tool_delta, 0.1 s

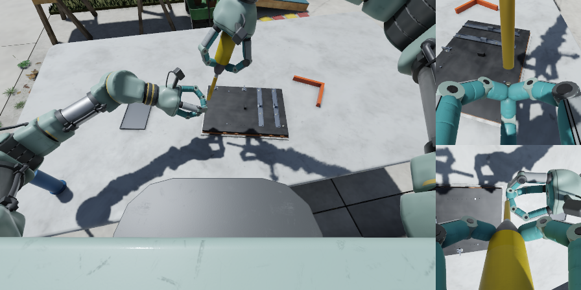R 4 306 421, -30 95 -8, -83 -22 51, 28, tips 0 -24 131, 18 10 132, -19 10 132. L -39 447 408, 87 47 15, 39 -46 -80, 0, tips 0 8 133, 7 -4 133, -7 -4 133. Base. Head 0 59. Camera 1343, 0 86 52, 100 0 0

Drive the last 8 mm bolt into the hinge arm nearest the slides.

R500500499500500500485t499521484i479488484m524482477 L500500500t500498499i498503498m503502498 B500500500 E500500
